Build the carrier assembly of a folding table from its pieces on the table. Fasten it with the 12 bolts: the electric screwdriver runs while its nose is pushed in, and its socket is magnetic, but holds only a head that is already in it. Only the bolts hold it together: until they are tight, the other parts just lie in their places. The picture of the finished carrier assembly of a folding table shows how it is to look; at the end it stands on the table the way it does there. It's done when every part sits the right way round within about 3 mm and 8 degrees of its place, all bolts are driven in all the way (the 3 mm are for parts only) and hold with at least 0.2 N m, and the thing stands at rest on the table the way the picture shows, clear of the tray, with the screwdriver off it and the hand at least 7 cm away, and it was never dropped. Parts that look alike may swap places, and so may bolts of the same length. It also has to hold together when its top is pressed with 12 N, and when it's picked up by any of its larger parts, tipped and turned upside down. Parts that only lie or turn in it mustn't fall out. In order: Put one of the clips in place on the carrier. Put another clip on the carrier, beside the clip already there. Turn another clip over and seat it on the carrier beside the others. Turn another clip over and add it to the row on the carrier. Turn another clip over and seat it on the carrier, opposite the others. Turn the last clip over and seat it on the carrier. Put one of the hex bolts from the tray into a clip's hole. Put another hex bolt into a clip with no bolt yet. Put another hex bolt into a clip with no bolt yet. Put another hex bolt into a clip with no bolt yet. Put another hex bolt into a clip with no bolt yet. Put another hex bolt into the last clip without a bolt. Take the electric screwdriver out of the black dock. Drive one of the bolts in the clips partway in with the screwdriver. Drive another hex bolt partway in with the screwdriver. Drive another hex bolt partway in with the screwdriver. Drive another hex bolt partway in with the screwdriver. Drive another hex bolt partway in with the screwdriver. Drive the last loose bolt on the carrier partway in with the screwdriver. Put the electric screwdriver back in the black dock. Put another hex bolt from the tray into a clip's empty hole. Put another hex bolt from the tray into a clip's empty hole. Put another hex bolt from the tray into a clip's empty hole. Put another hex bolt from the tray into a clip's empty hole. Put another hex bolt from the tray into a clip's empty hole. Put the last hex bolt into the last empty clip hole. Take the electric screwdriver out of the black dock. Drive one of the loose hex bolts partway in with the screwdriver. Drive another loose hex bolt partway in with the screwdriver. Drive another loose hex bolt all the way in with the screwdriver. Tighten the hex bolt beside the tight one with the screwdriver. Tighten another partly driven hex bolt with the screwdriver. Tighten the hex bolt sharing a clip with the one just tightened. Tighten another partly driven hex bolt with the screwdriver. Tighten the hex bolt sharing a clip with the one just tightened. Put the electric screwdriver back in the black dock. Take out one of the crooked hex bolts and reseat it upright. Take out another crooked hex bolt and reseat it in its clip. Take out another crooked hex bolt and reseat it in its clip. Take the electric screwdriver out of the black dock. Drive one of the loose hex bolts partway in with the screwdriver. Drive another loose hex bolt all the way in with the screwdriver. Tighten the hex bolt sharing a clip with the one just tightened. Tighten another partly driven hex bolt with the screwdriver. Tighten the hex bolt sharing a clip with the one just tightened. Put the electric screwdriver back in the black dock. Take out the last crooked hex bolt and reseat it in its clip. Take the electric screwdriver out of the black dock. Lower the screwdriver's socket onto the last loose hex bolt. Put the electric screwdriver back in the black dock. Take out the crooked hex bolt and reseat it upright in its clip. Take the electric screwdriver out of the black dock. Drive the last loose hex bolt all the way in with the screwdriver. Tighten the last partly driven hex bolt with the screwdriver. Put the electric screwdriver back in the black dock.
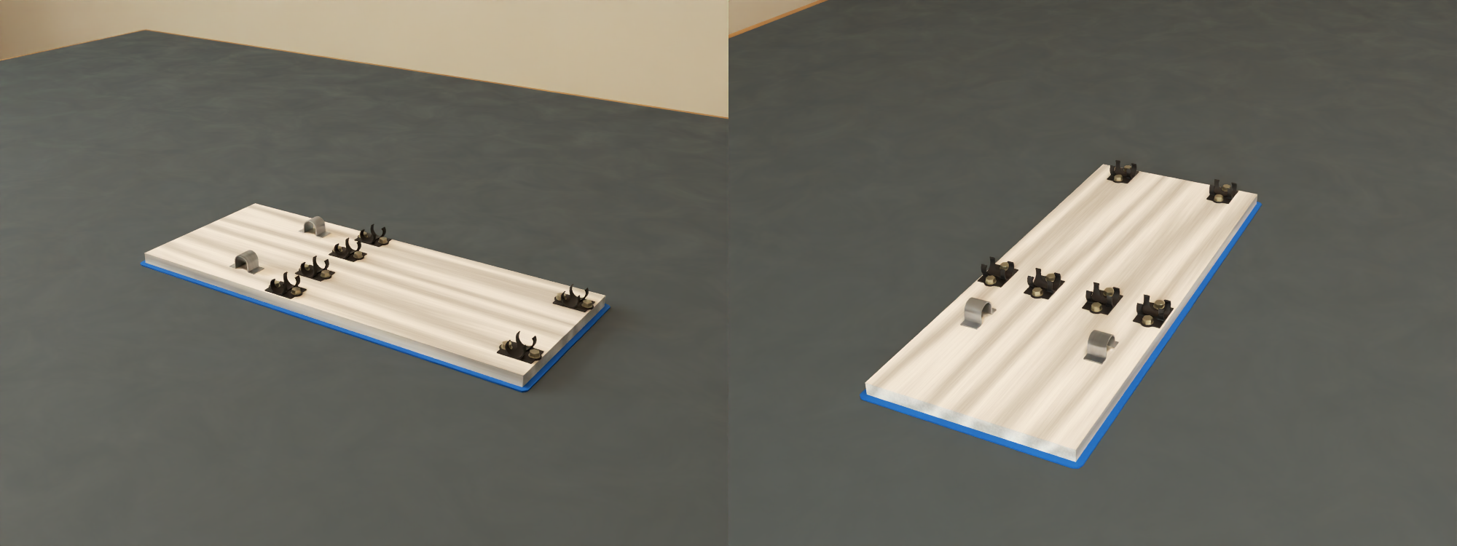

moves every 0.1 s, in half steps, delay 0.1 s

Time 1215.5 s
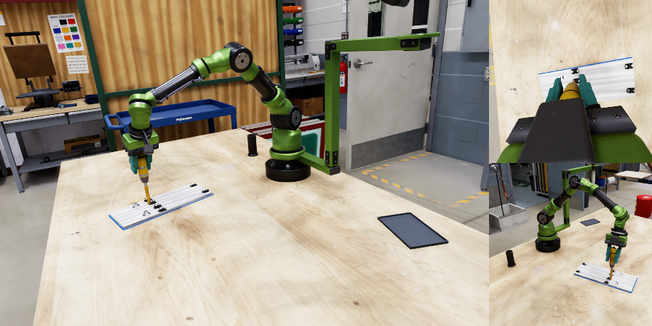C520 R408587498474591532577500563033e491509506

R497502492508502497500
R496502488512502496500
R494502485515500494500
R494502482517500493500
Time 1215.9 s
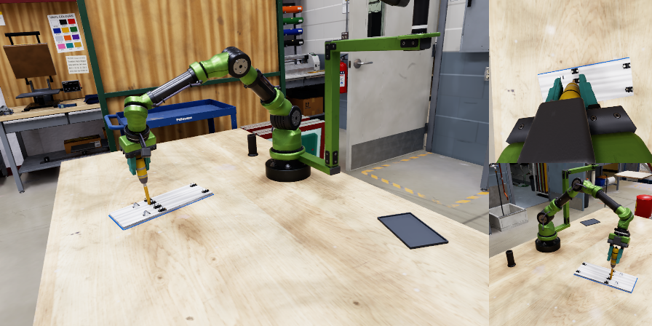C520 R407587495477589540578492563033e489514502

R493504480520502493500
R493504480520500493500
R493506480520500493500
R492506481520500493500
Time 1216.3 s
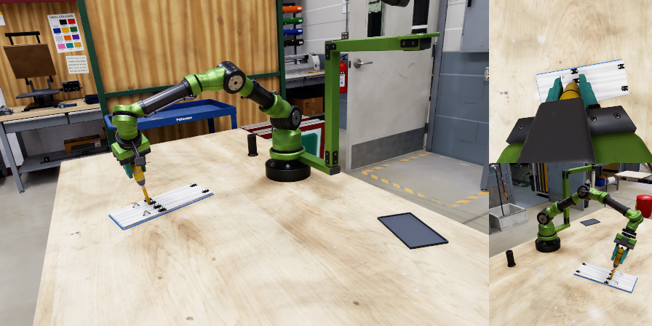C520 R406587491482583553577478560033e484525495

R492508481520498493500
R493508483517498493500
R494508485515498494500
R495508489512498496500
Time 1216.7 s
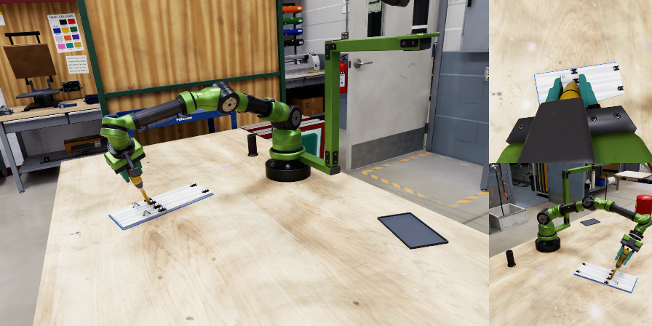C520 R404588487486576563575467557033e478539492

R497508492508500497500
R498504497
R497500500
R498492501
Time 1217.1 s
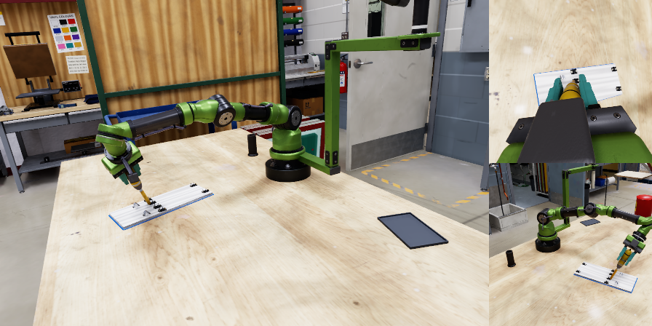C520 R404589486487574566574463556033e476545492

R498484501500500500500
R501478502
R502480503498500501500
R507484510492500503500
